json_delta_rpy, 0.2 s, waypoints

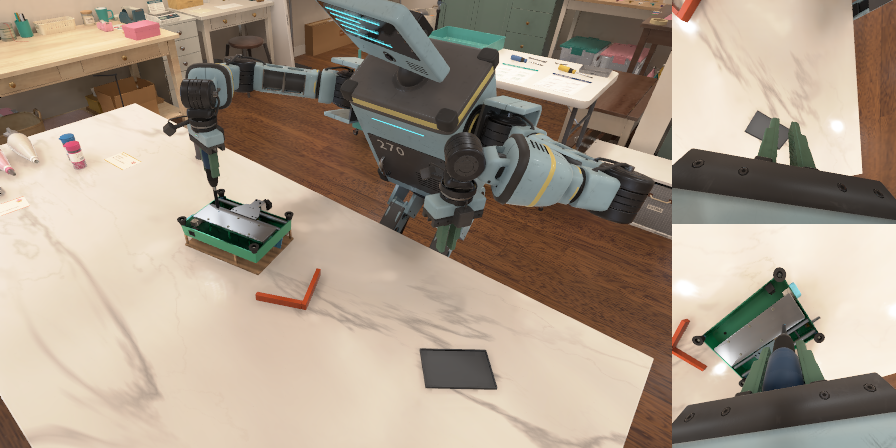R 551 -335 219, 2 0 -100, -17 -99 -1, 34. L 425 306 228, 0 0 -100, -86 50 0, 15. Base. Camera 1126 597 827, -61 -52 -60, -65 76 1

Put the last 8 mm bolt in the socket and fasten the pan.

{"right": {"position": {"x": -1.3, "y": -0.7, "z": -7.0}, "grip": 0.00}, "left": {"position": {"x": -0.2, "y": 0.0, "z": 0.1}}}
